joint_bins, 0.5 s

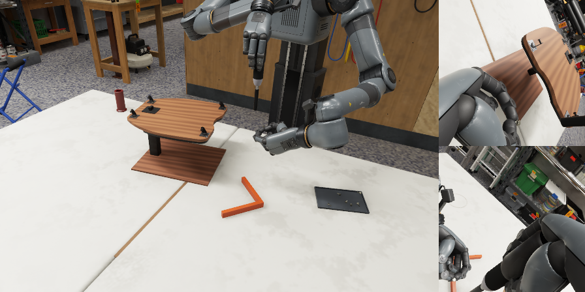R joints 63 14 -58 112 29 -98 66, 480 160 1139, 6 3 -100, 92 38 7, 15, tips 7 30 122, 25 64 124, 6 60 124, -14 43 56. L joints 9 38 -4 90 101 -84 31, 487 206 947, -49 -85 -16, -77 35 53, 0, tips 17 -40 107, 24 -51 109, 6 -44 66, -13 -42 59. Torso joints 740. Base. Camera 1197 638 1406, -64 -55 -54, -66 75 2

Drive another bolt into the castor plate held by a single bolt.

128 128 128 128 128 128 128 1 128 128 128 128 128 128 128 128 128 128 128 128 129 115 130 123 151 121 148 0 128 129 129 128 128 128 128 128 128 128 128 128 128 128 128 128
